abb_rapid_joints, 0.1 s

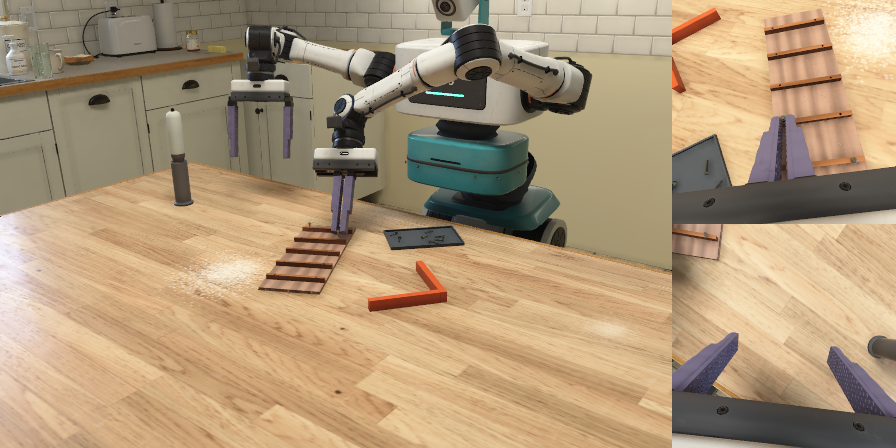R joints 136 73 -121 116 -76 84 13, 424 -328 889, 21 11 -97, 46 -89 0, 117. L joints 111 -9 -117 89 -99 83 124, 511 -15 797, 54 30 -78, 46 -89 -2, 6. Torso joints 204. Base. Camera 1455 799 1275, -71 -62 -35, -65 76 -3
T_ROB_R: MoveAbsJ [136.3,73.2,-121.0,115.9,-75.9,83.6,13.0], vmax, fine, tool0;
T_ROB_R: g_MoveTo 117.5;
T_ROB_L: MoveAbsJ [111.5,-8.6,-116.7,89.1,-99.4,82.8,123.6], vmax, fine, tool0;
T_ROB_L: g_MoveTo 6.3;
Set_torso [203.5];
Set_base [0.0,0.0,0.0];

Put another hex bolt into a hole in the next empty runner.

T_ROB_L: MoveAbsJ [111.2,-8.7,-117.0,89.0,-99.7,82.7,123.8], vmax, fine, tool0;
T_ROB_L: g_MoveTo 5.2;
Set_base [-0.3,0.0,0.0];
